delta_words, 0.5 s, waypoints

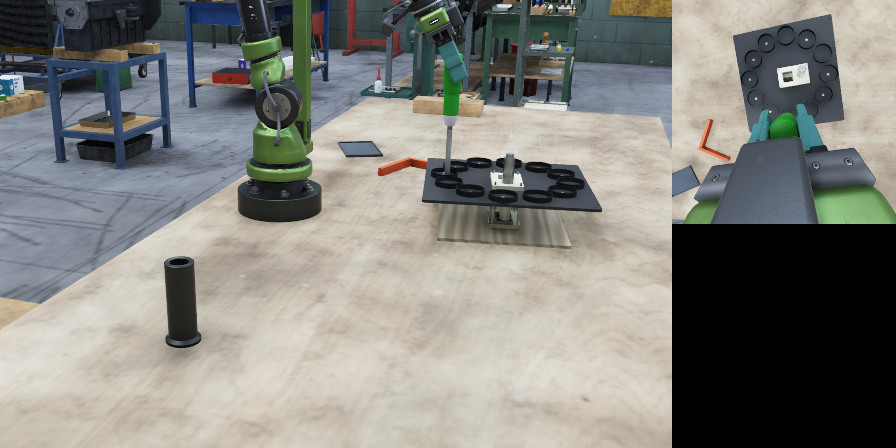R 232 216 1479, 46 88 -6, -13 0 -99, 36. Camera 504, 0 33 94, 100 -1 0

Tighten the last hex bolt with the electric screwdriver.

R left 2 up 6 away 1 tipleft 1 close 10
